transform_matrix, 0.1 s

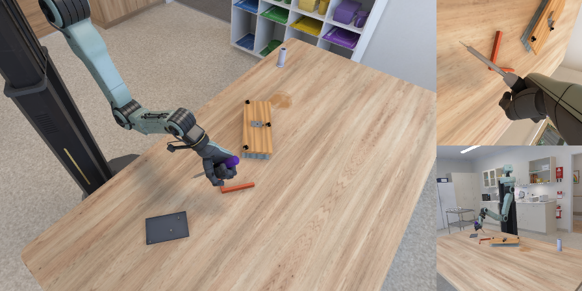R 406 -558 147, -3 -86 -51, 82 27 -50, 0, tips 44 76 123, 27 49 77, 7 48 77, -13 45 71. Base. Camera 229 -986 945, 21 59 -78, 94 -34 0
matrix: -0.573 0.819 -0.027 0.406 0.430 0.272 -0.861 -0.558 -0.698 -0.505 -0.508 0.147; gripper: 0.000; thumb: 0.044 0.076 0.123; index: 0.027 0.049 0.077; middle: 0.007 0.048 0.077; ring: -0.013 0.045 0.071
base: 0.000 0.000 0.000

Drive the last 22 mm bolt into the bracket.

matrix: -0.535 0.844 0.038 0.444 0.388 0.286 -0.876 -0.532 -0.750 -0.454 -0.481 0.164; thumb: 0.044 0.077 0.123; index: 0.028 0.056 0.069; middle: 0.008 0.055 0.073; ring: -0.014 0.047 0.068
